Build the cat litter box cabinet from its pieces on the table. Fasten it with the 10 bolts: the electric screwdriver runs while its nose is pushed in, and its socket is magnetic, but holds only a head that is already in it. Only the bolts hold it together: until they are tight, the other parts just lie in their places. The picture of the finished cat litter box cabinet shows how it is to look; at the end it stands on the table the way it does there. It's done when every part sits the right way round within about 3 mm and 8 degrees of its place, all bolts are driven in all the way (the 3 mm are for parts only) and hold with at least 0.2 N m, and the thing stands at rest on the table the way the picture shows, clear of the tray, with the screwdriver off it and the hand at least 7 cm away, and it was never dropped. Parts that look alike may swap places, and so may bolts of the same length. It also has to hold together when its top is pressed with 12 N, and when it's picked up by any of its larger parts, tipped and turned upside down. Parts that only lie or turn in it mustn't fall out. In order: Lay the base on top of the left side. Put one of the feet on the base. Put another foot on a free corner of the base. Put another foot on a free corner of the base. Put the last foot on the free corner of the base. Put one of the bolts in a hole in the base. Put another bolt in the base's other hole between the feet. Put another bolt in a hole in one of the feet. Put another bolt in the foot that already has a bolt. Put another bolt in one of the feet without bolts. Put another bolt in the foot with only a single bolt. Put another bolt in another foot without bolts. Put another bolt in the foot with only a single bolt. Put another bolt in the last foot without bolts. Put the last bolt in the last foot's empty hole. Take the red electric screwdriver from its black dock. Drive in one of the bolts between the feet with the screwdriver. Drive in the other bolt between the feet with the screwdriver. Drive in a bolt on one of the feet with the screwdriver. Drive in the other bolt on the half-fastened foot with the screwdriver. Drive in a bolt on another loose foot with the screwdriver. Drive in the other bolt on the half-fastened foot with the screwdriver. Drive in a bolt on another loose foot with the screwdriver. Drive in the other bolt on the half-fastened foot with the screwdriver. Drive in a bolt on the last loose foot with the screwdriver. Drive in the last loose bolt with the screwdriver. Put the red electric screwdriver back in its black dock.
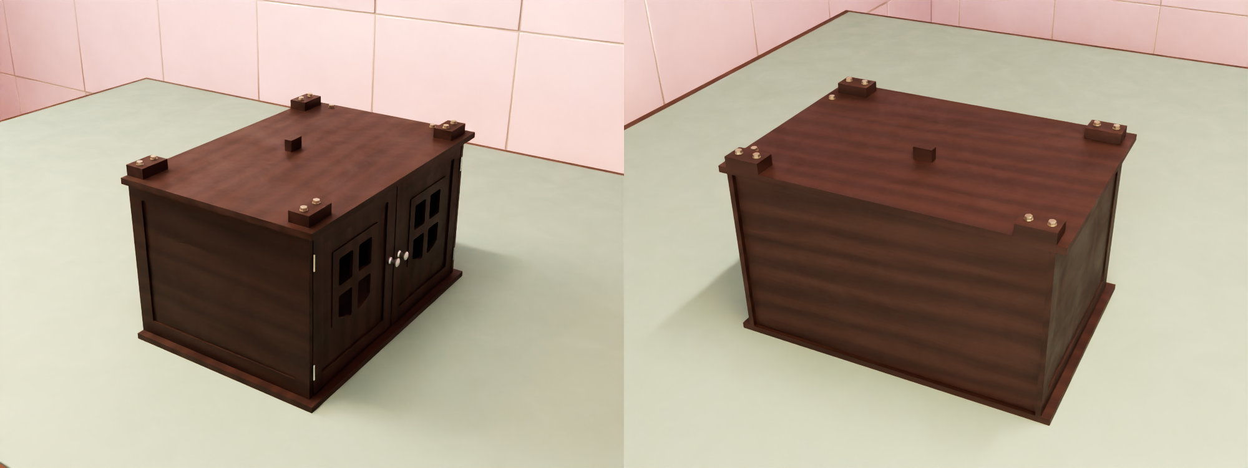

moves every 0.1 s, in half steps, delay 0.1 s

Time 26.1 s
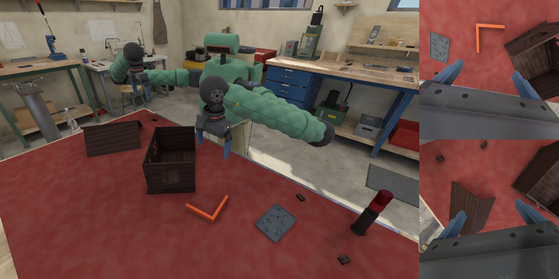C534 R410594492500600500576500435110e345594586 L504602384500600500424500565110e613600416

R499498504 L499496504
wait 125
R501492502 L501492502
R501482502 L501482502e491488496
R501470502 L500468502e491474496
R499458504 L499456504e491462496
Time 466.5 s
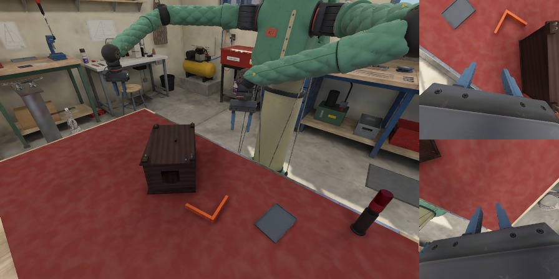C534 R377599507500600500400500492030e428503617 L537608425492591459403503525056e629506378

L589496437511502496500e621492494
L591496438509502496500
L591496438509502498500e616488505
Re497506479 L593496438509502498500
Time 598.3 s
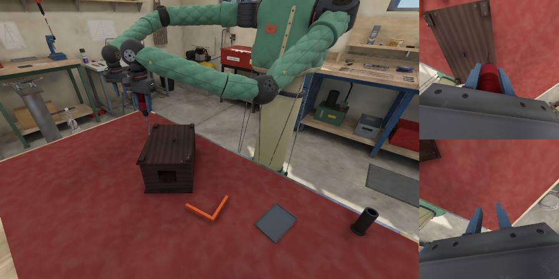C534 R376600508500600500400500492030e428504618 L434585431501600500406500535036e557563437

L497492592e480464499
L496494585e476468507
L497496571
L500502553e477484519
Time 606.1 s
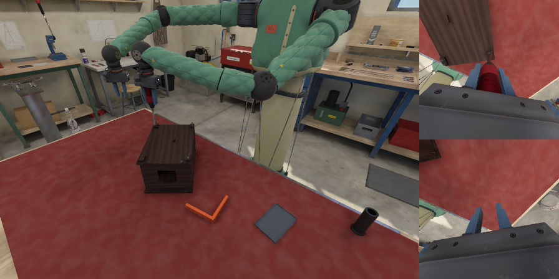C534 R377599508500600500400500492030e428504617 L432590459501600502406500535036e555559437

hold
hold
hold
hold
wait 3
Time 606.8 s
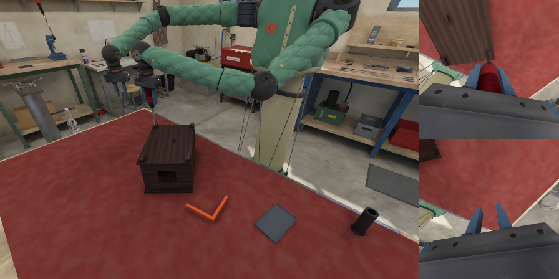C534 R377599508500600500400500492030e428504617 L432590459501600502406500535036e555559437

hold
hold
hold
hold
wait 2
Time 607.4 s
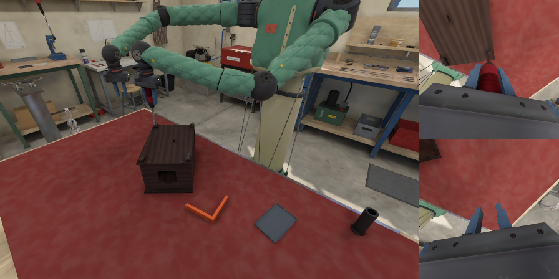C534 R377599508500600500400500492030e428504617 L432590459501600502406500535036e555559437

hold
hold
hold
hold
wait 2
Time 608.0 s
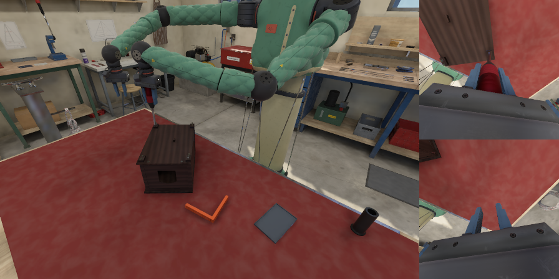C534 R377599508500600500400500492030e428504617 L432590459501600502406500535036e555559437

hold
hold
hold
hold
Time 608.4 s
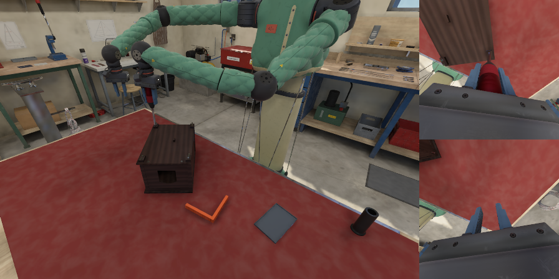C534 R377599508500600500400500492030e428504617 L432590459501600502406500535036e555559437

hold
hold
hold
hold
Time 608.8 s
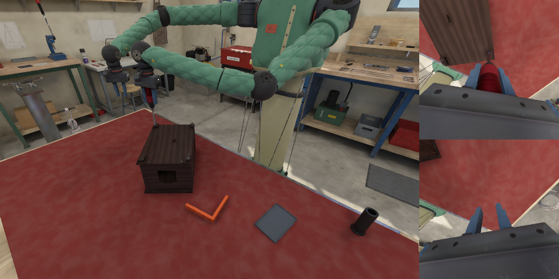C534 R377599508500600500400500492030e428504617 L432590459501600502406500535036e555559437

hold
hold
hold
hold
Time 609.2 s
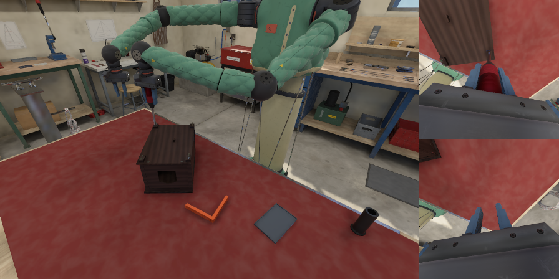C534 R377599508500600500400500492030e428504617 L432590459501600502406500535036e555559437

hold
hold
hold
hold
hold
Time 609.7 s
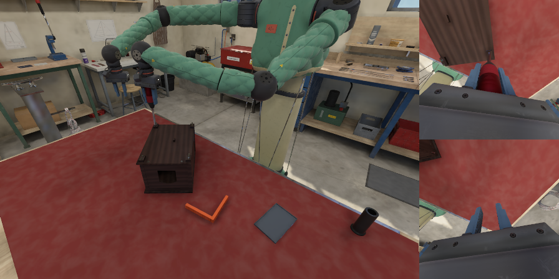C534 R377599508500600500400500492030e428504617 L432590459501600502406500535036e555559437

hold
hold
hold
hold
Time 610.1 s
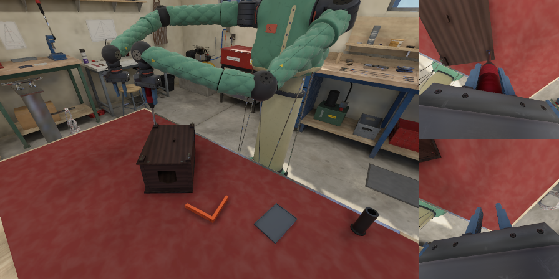C534 R377599508500600500400500492030e428504617 L432590459501600501406500535036e555559437

hold
hold
hold
hold
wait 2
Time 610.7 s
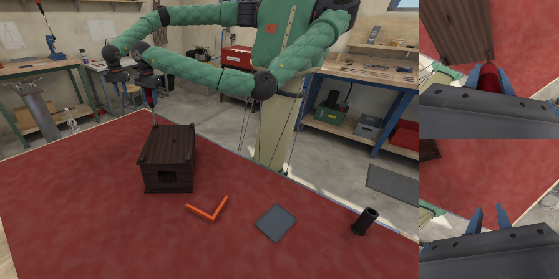C534 R377599508500600500400500492030e428504617 L432590459501600502406500535036e555559437

hold
hold
hold
hold
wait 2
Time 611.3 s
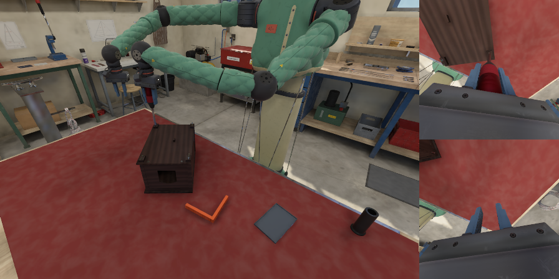C534 R377599508500600500400500492030e428504617 L432590459501600502406500535036e555559437

hold
hold
hold
L504498501
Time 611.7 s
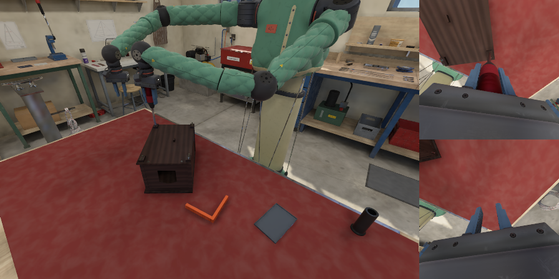C534 R377599508500600500400500492030e428504617 L432590459501600501406500535036e555559437

L502496500
L502492500
L504488499
L506480493
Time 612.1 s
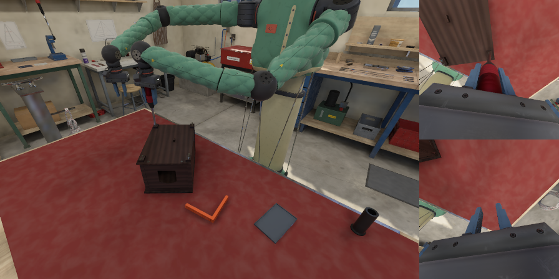C534 R377600508500600500400500492030e428504617 L432589459501600501406500535036e555559437

L505474487
L503478488498500501500
hold
L504494501500500500500
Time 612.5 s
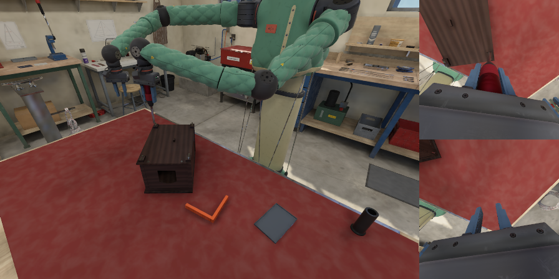C534 R377599508500600500400500492030e428504618 L432586456500600500406500535036e555557436

hold
hold
hold
hold
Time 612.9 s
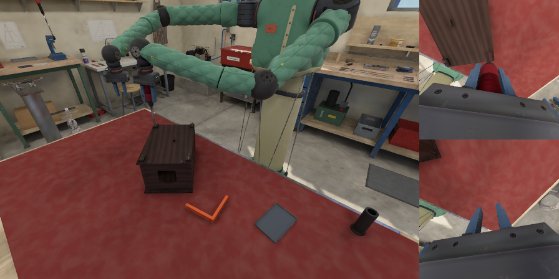C534 R377600508500600500400500492030e428504618 L432586457500600501406500535036e555557436

hold
hold
hold
hold
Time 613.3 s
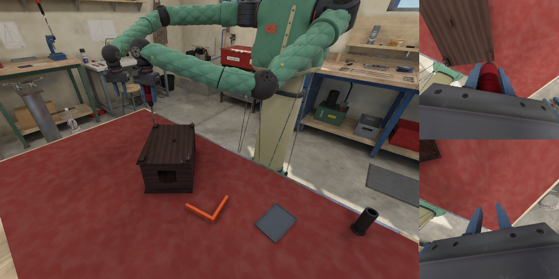C534 R377599508500600500400500492030e428504618 L432586457500600501406500535036e555557436

hold
hold
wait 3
L503498505
L504502511
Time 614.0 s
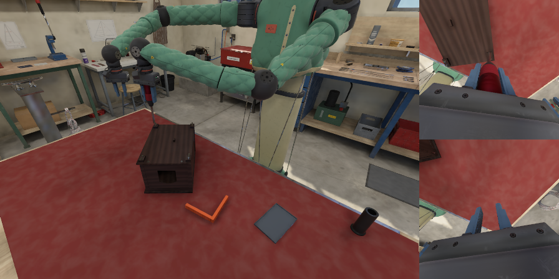C534 R377599508500600500400500492030e428504618 L432586457500600501406500535036e555557436

L505506515
L503506513
L502504507
L504502501
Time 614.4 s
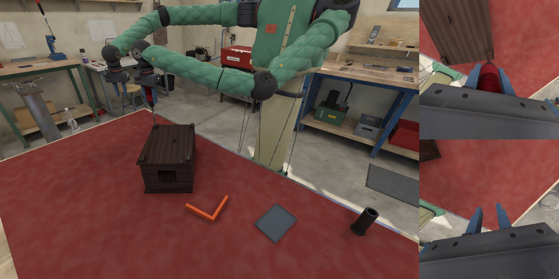C534 R377599508500600500400500492030e428504618 L432589459500600501406500535036e555558437

L504500499
L502498499
hold
L502496499
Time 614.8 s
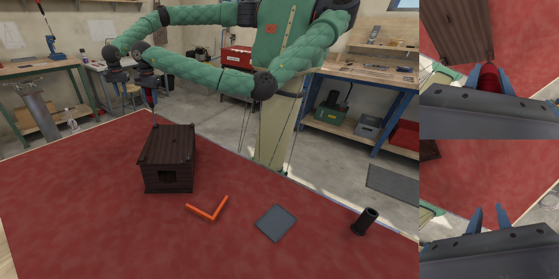C534 R377599508500600500400500492030e428504617 L432590459501600501406500535036e555559437

L504496499
L506496499
Le488488505
L506496501
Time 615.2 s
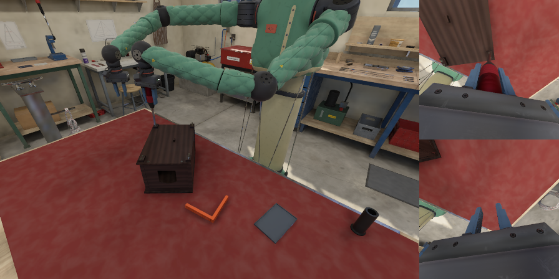C534 R377600508500600500400500492030e428504617 L432590459500600501406500535036e556559437

L505498503
L505498505
L503498505
L501498504
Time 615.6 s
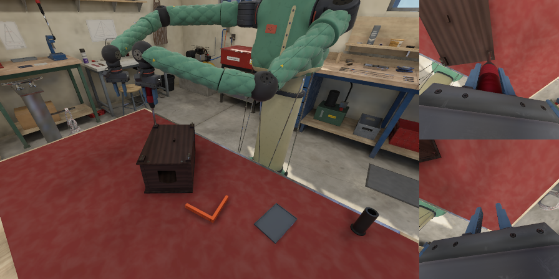C534 R377599508500600500400500492030e428504618 L433590459500600501406500535036e556559436

L500498502
L500496500
L500496498
L504498499
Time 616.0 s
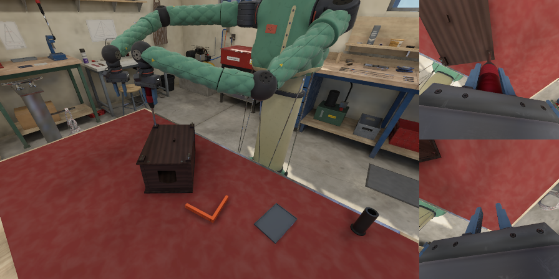C534 R377600508500600500400500492030e428504617 L432590459501600501406501535036e555558437

hold
hold
hold
hold
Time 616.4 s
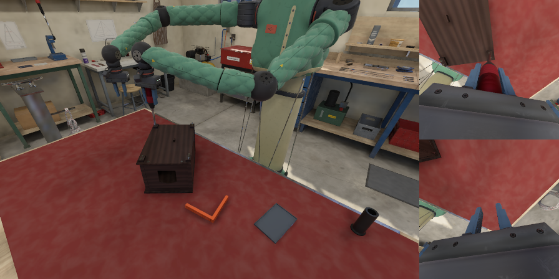C534 R377600508500600500400500492030e428504617 L432590459501600501406500535036e555559437

hold
L504496501
L504500501
L504502501
L502502500
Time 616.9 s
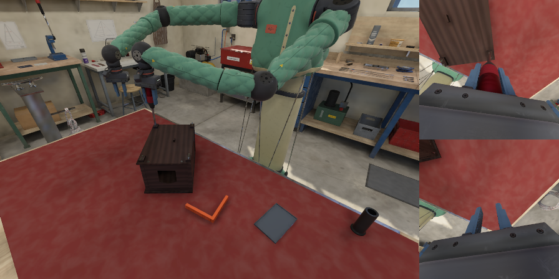C534 R377599508500600500400500492030e428504618 L432590459501600501406500535036e555559437

L502504500
hold
hold
hold
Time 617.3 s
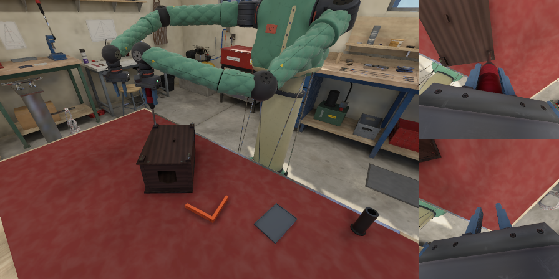C534 R377599508500600500400500492030e428504617 L432591459501600501406501535036e555559437

L504504499
hold
hold
hold
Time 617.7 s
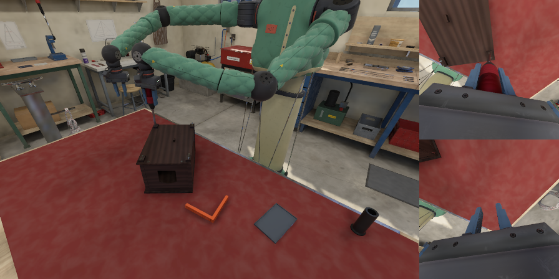C534 R377599508500600500400500492030e428504617 L432591459501600501406500535036e555559437

hold
L502504500
hold
hold
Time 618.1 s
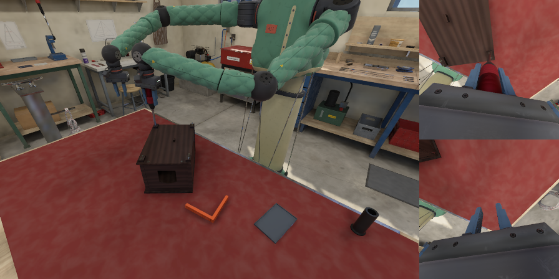C534 R377599508500600500400500492030e428504617 L432591459501600501406500535036e555559437

hold
hold
hold
hold
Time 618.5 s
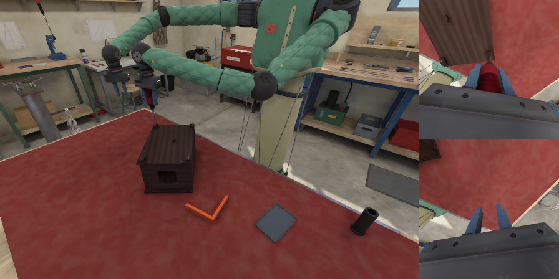C534 R377599508500600500400500492030e428504617 L432591459501600501406501535036e555559437

hold
hold
hold
hold
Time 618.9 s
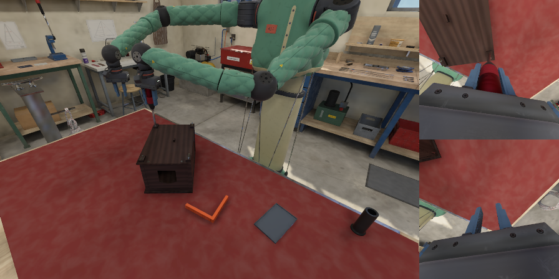C534 R377599508500600500400500492030e428504617 L432591459501600501406501535036e555559437

L504504501
hold
hold
hold
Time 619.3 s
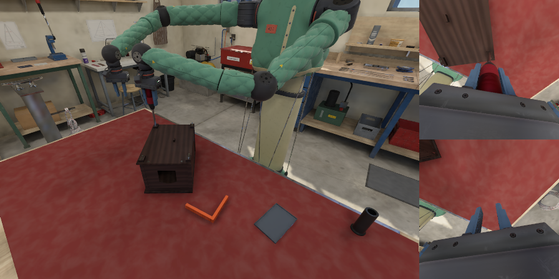C534 R377599508500600500400500492030e428504617 L432591459501600501406501535036e555559437

hold
hold
L504504501
hold
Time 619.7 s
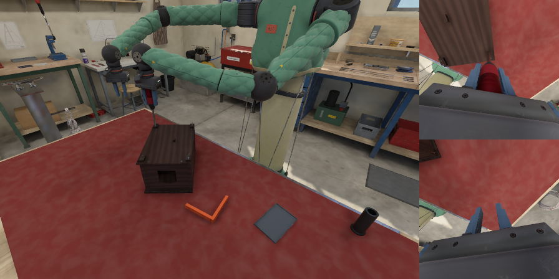C534 R377599508500600500400500492030e428504617 L432591459501600501406501535036e555559437

hold
hold
hold
L502504499
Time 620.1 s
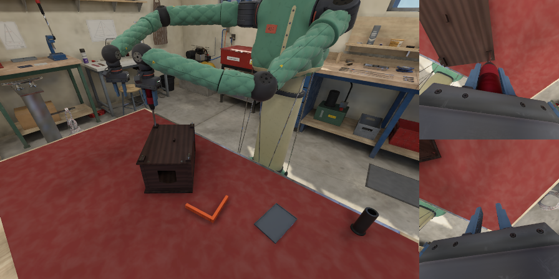C534 R377599508500600500400500492030e428504617 L432592459501600501406500535036e555559437

hold
hold
L504502501
hold
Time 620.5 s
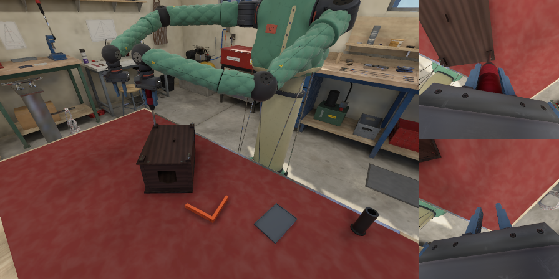C534 R377599508500600500400500492030e428504617 L432592459501600501406501535036e555559437

L504504501
hold
hold
hold
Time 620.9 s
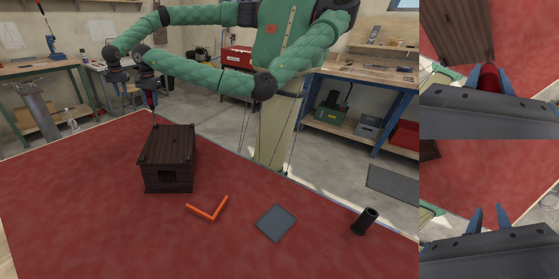C534 R377599508500600500400500492030e428504617 L432592459501600501406501535036e555559437

hold
hold
L504504501
hold
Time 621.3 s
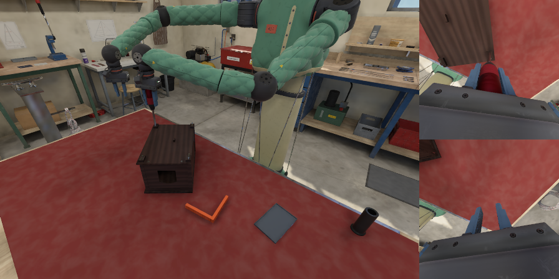C534 R377599508500600500400500492030e428504617 L432592459501600501406501535036e555559437

hold
hold
hold
L502504499
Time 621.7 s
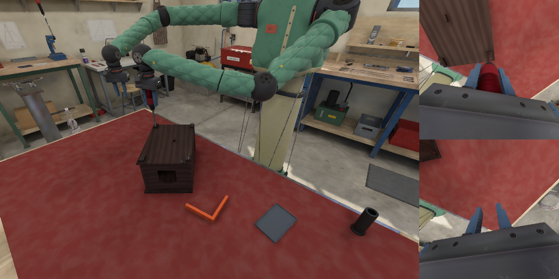C534 R377599508500600500400500492030e428504617 L432592459501600501406500535036e556559437

hold
hold
L504502501
hold
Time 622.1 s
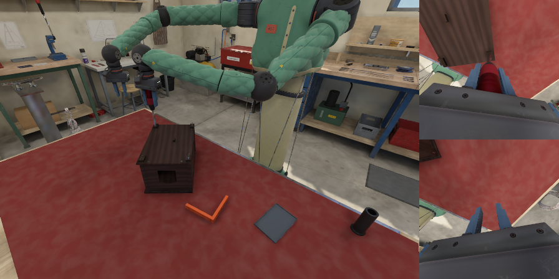C534 R377599508500600500400500492030e428504617 L432592459501600501406501535036e555559437

L504504501
hold
hold
hold
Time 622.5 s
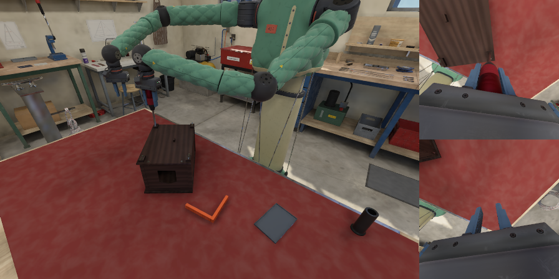C534 R377599508500600500400500492030e428504617 L432593459501600501406501535036e556560437

hold
hold
hold
hold
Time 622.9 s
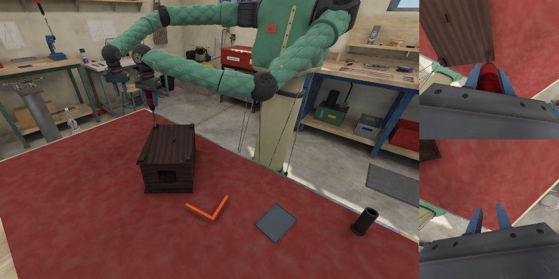C534 R377599508500600500400500492030e428504617 L432593459501600501406501535036e556560437

Le472612652
L504500499
L507502504e481564594
L510496500e490500514
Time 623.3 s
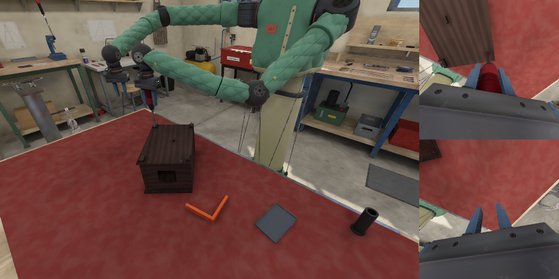C534 R376600508500600500400500492030e428504618 L432592459500600500406500535036e553572452

L509486498
L509482498e486470488
L506476499
L504476501e481464491
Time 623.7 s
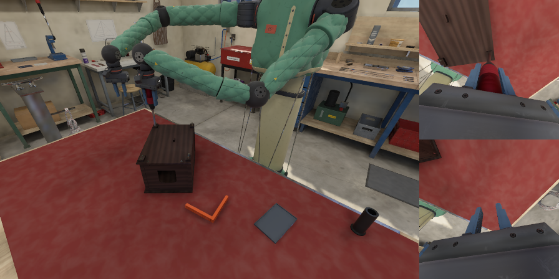C534 R377600507500600500400500492030e428504617 L433591459500600501406500535036e555573451

L503486505
hold
hold
hold
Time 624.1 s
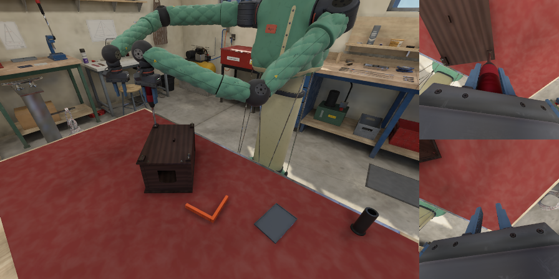C534 R377599508500600500400500492030e428504618 L433589459500600501406500535036e554570449

hold
L504494499
hold
hold
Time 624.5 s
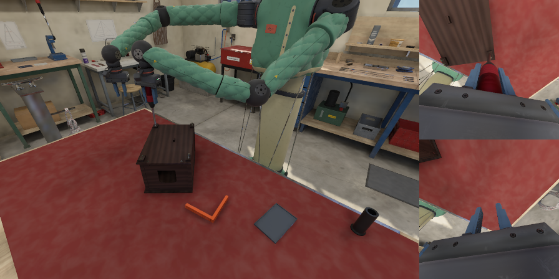C534 R377599508500600500400500492030e428504617 L433589459500600501406500535036e554570449

hold
hold
hold
hold
